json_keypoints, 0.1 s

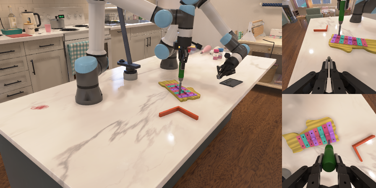R 435 -72 197, -1 -1 -100, 68 -74 0, 29. L 566 187 95, -17 -88 -45, -98 21 -3, 3. Camera 979 -1115 516, -57 72 -39, 78 62 1
{"right": {"points": [436.5, -71.0, 317.0, 418.9, -53.7, 197.0, 451.8, -89.7, 196.9]}, "left": {"points": [586.3, 291.8, 149.4, 554.5, 188.9, 95.1, 576.8, 184.2, 95.8]}}

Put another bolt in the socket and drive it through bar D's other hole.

{"right": {"points": [436.5, -71.3, 313.7, 428.5, -64.5, 193.8, 441.9, -79.3, 193.7]}, "left": {"points": [583.3, 289.7, 146.2, 554.7, 184.7, 94.8, 574.8, 181.1, 95.0]}}
